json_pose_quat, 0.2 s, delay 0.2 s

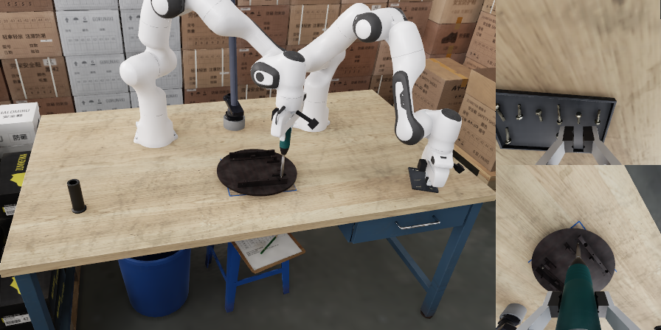R 486 65 222, 0 0 -100, 74 -67 0, 36. L 606 618 27, 0 -1 -100, 93 -37 0, 10. Camera 1710 -426 961, -80 23 -56, 26 97 4
{"right": {"position": [0.486, 0.065, 0.222], "rotation": [0.000, -0.913, -0.407, 0.002], "gripper": 0.036}, "left": {"position": [0.606, 0.618, 0.027], "rotation": [0.001, 0.826, 0.563, -0.003], "gripper": 0.010}}

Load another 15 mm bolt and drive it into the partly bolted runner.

{"right": {"position": [0.486, 0.068, 0.222], "gripper": 0.027}, "left": {"position": [0.607, 0.618, 0.023]}}
